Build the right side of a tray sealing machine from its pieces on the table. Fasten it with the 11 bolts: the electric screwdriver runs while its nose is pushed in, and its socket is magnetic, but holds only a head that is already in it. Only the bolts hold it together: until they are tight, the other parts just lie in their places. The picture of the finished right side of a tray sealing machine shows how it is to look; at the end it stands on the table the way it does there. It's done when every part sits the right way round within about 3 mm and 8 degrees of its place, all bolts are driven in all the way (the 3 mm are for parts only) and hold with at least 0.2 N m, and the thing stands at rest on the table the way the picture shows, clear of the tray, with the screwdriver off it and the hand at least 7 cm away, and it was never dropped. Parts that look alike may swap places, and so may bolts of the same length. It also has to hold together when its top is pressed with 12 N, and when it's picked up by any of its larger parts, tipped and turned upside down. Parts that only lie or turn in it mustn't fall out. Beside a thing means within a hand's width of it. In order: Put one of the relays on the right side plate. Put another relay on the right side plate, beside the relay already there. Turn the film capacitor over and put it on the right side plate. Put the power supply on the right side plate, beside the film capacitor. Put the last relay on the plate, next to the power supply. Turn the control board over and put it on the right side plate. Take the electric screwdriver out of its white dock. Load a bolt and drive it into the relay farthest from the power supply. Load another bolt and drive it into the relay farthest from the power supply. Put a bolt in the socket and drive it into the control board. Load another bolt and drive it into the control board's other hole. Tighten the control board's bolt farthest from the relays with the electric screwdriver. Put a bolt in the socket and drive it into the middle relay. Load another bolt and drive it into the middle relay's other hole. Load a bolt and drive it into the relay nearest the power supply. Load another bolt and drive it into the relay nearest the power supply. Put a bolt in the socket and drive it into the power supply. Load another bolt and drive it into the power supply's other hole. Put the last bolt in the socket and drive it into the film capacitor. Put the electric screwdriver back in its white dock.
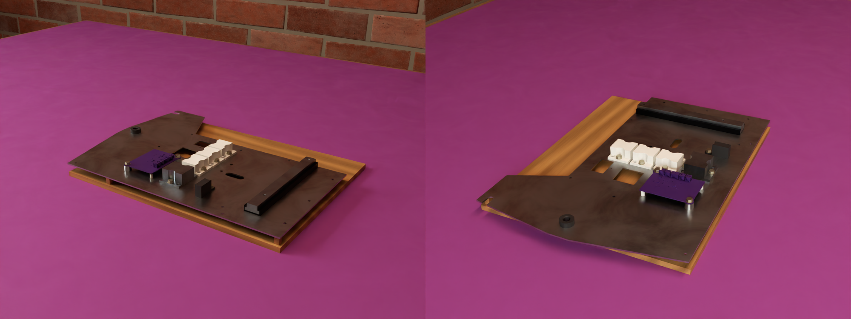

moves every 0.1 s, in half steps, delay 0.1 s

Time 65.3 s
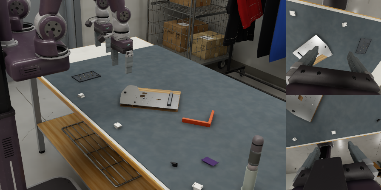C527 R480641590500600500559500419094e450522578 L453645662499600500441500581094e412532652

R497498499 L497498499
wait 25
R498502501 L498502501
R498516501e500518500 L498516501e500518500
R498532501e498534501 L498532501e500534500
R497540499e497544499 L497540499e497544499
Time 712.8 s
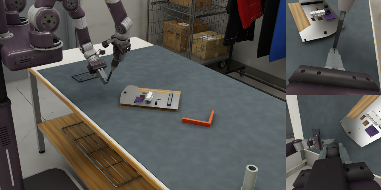C527 R471656662486585551567546441036e449548613 L454699677551566446428499431002e405595696

R494504501
R495506503
R495506503
hold
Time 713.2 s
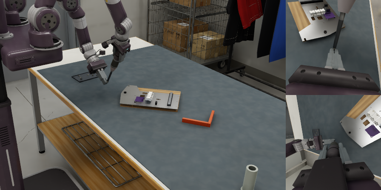C527 R471657663486585551567546442036e449548613 L454699677551567446428499431002e405595696

hold
hold
R496500500
R497496499
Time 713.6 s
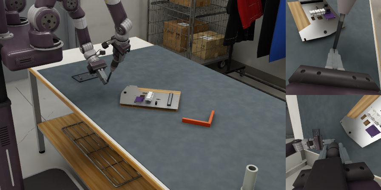C527 R471657663486585551567546442036e449549613 L454699677551567446428499431001e405595696

R499494498
hold
hold
hold
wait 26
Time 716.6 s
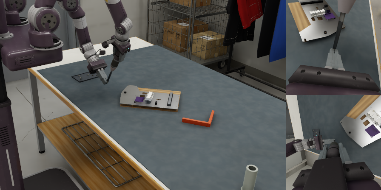C527 R471656662486585551567546442036e449548613 L454699677551567446428499431002e405595696

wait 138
L499498498500500500514
L499498498500500500510
L497498499
hold
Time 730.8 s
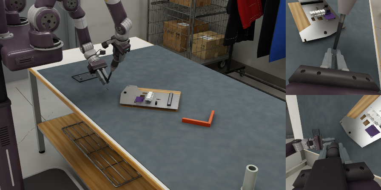C527 R471657662486585551567546441036e449548613 L454699677551567446428499431012e405595696

L495496503500500500508
L487488510
R498494496 L480482518500500500504
R508488490 L478482519
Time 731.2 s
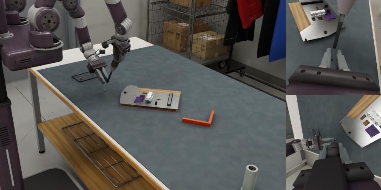C527 R471657662486585551567546441036e449548613 L453697678551567446428499431024e403593698

R519480480497502499500 L483486516
R533480467490506493500 L490492507
R543482460482510489500
R544488458476514487500
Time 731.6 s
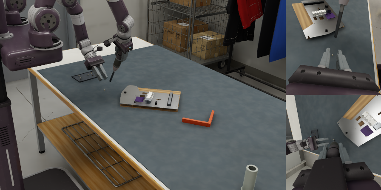C527 R477654657490588546567540437036e450544611 L450695681551567446428499431024e402591700

R545492459475518485500
R545492459475518483500
R545490459474518481500
R544490462476518480500
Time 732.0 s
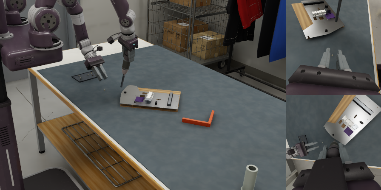C527 R487652648506596529561519423036e450539612 L450695681551567446428499431024e402591700

R540496466480516481500
R529512476486512484500
R517526484491508491500
R505526491
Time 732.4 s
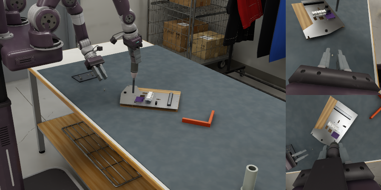C527 R495653642520597516555502416036e453538614 L450695681551567446428499431024e402591700

R498518496
R497508499499500498500
hold
hold
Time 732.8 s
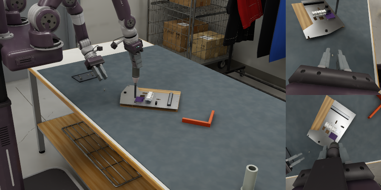C527 R496658641522597513554500416036e455541616 L450695681551567446428499431024e402591700

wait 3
L498498501
L500500504499494503500
L502500508496486506500
L503502512493480510500
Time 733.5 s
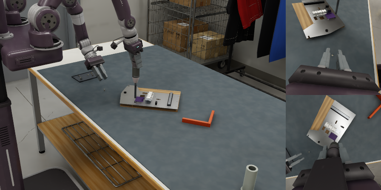C527 R496658641522597513554500416036e455541616 L450695682552567447430498429024e402591700

L506502517491474515500
L508504523489468518500
L508504527486460522500e496502500
L508506532482452524500
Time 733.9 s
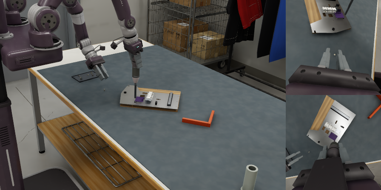C527 R496658641522597513554500416036e455541616 L452696686554569452444486418024e402590701

L508506536479446525500
L505508540478440528500e498498501
L506506546476432529500
L505506548471426529500e496498500
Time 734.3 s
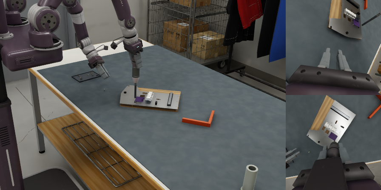C527 R496658641522597513554500416036e455541616 L454698695557574465493462408024e401590701

L501506550466420527500
L498506554465414525500e496496502
Re507498506 L495506555463408526500
L493506556461402525500e497496499
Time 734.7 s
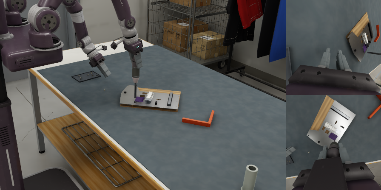C527 R496658641522597513554500416036e455541616 L454700705558579479547447429024e401590702

L488506556459396521500
L481506555457392517500e496498500
L479504554456388514500
L473504552457386511500e496498502
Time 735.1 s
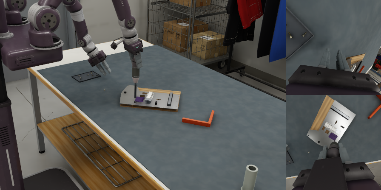C527 R496658641522597513554500416036e455541616 L452702717554584498584446503024e400589702

L470504549456384509500e493498499
L466502546457380507500
L464502541460378503500e498496501
Re506498504 L460502534461376500500
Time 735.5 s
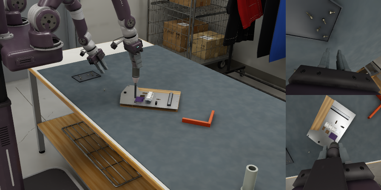C527 R496658641522597513554500416036e455541616 L446703728543589512547467582024e399587704

L460502527463376497500e496498500
L457502522465378496500
L457502517467380495500
L459498512471380494500e495498498
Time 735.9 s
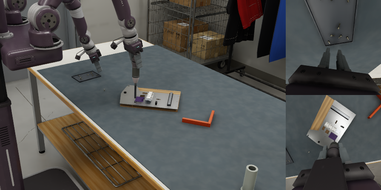C527 R496658641522597513554500416036e455541616 L436704735527594520448497585024e398586705

L459500506473382495500
L462498504476386496500e496500500
L465498496478390495500e500498504
L468498493482394495500
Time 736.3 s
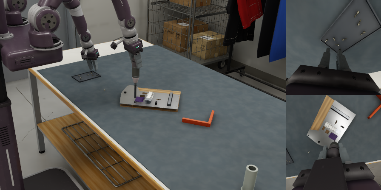C527 R496658641522597513554500416036e455541616 L429704737514597519403510523024e397586704

L472496491483400497500e499498503
L473496488486406498500
L476498487487412500500
L480496485488418499500
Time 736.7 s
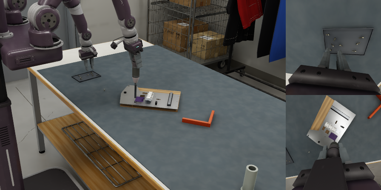C527 R496658642522597513554500416036e456541616 L422704735504599514416510447024e396585705

L483494486491426500500
L484494485492434502500
L487496486492442502500
L488496488493450503500
